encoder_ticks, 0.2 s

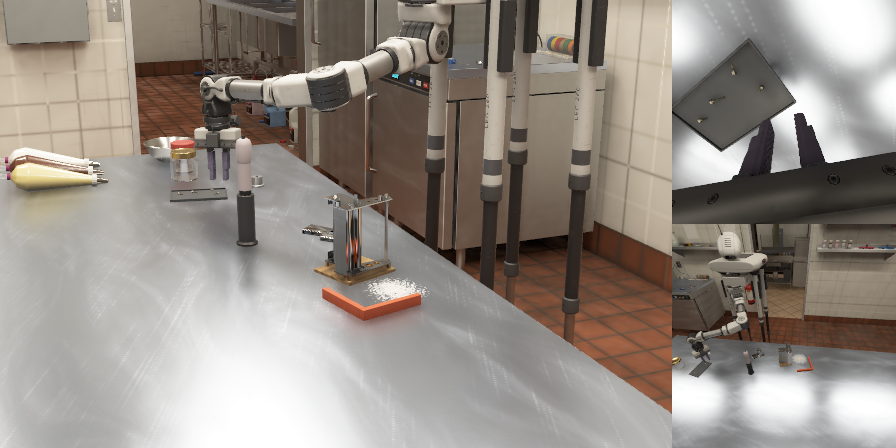R joints -32 78 95 95 105 89 -120, 750 -134 64, 3 8 -100, -82 57 2, 24. Torso joints 674. Base. Camera 1283 2102 648, -34 -89 -30, -93 36 -1
1685,2940,3132,3132,3248,3066,684,24,674,0,0,2048

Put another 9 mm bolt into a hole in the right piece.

1743,2918,3115,3072,3233,3038,699,28,674,0,0,2048
